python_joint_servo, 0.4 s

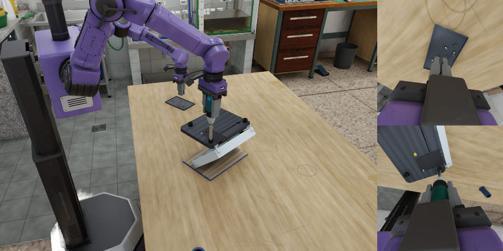R joints 162 17 -20 102 7 -68 -9, 453 -433 302, -3 0 -100, 17 -98 0, 36. L joints 97 19 50 64 -45 -71 -3, 607 171 69, -1 0 -100, -85 -53 0, 7. Torso joints 764. Base. Camera 7 -1210 827, 35 76 -55, 90 -43 -1
right.servo_j([2.835, 0.288, -0.341, 1.779, 0.120, -1.179, -0.155])
right.gripper.move(0.036)
left.servo_j([1.686, 0.339, 0.876, 1.116, -0.793, -1.238, -0.046])
left.gripper.move(0.007)
torso.move(0.764)
base.move(0.000, 0.000, 0.000)

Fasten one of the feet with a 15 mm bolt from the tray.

right.servo_j([2.827, 0.296, -0.343, 1.764, 0.120, -1.185, -0.160])
right.gripper.move(0.026)
left.gripper.move(0.009)
